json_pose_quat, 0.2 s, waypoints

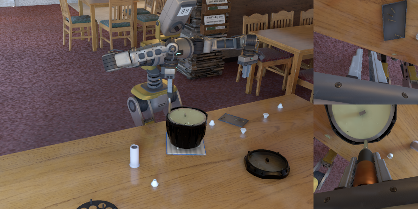R 375 -252 296, 0 1 -100, 69 -73 0, 31. L 378 311 241, -1 0 -100, -9 -100 0, 14. Base. Camera 1605 -1303 991, -71 56 -44, 61 79 2
{"right": {"position": [0.375, -0.252, 0.296], "rotation": [0.003, -0.929, -0.370, -0.002], "gripper": 0.031}, "left": {"position": [0.378, 0.311, 0.241], "rotation": [0.000, -0.999, 0.043, 0.003], "gripper": 0.014}, "base": [0.000, 0.000, 0.000]}

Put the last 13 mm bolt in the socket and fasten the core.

{"right": {"position": [0.375, -0.253, 0.295], "rotation": [0.003, -0.929, -0.370, -0.001], "gripper": 0.000}}
